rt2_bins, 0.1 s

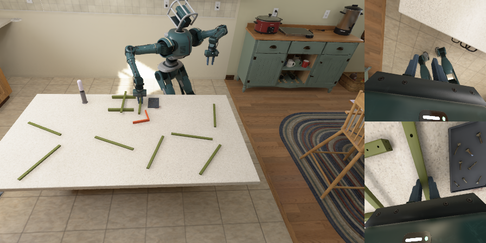R 168 -632 21, 0 0 -100, 70 72 0, 17. L 429 -30 282, 0 0 -100, -57 -82 0, 34. Base. Camera 1463 -1618 1150, -49 59 -64, 74 67 5

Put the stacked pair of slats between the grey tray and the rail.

0 128 128 126 128 128 128 255 128 128 128 128 128 128 176 128 128 128
